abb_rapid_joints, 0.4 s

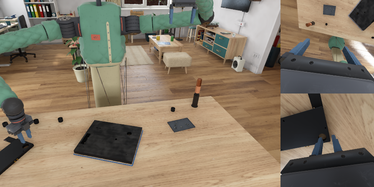R joints 76 64 -98 102 -101 72 -19, 723 -441 52, 0 -1 -100, -85 52 0, 30. L joints 115 75 -81 118 113 -115 50, 552 438 598, 0 0 -100, 0 -100 0, 110. Torso joints 708. Base. Camera 1531 21 758, -84 17 -51, 19 98 1
T_ROB_R: MoveAbsJ [76.1,64.2,-97.7,101.9,-100.7,71.5,-18.7], vmax, fine, tool0;
T_ROB_R: g_MoveTo 30.0;
T_ROB_L: MoveAbsJ [115.5,74.6,-80.9,118.3,113.5,-115.4,49.7], vmax, fine, tool0;
T_ROB_L: g_MoveTo 110.0;
Set_torso [708.4];
Set_base [0.0,0.0,0.0];

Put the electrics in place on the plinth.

T_ROB_R: MoveAbsJ [74.9,62.9,-99.0,100.4,-101.6,69.2,-18.3], vmax, fine, tool0;
T_ROB_L: MoveAbsJ [115.5,74.6,-80.9,118.4,113.5,-115.3,49.7], vmax, fine, tool0;
Set_torso [709.2];
Set_base [0.0,0.1,0.0];
